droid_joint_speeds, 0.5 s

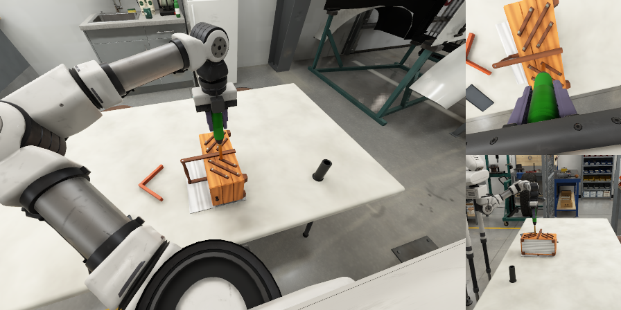R joints -48 111 77 110 65 94 -65, 665 -93 320, 0 -2 -100, -2 -100 2, 33. Torso joints 642. Base. Head -16 49. Camera 244 -21 670, 63 -18 -76, -27 -96 0

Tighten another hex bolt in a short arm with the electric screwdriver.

[0.00, 0.00, 0.00, 0.00, 0.00, 0.00, 0.00, 0.79, 0.000, 0.000, 0.000, 0.000, 0.00, 0.00]
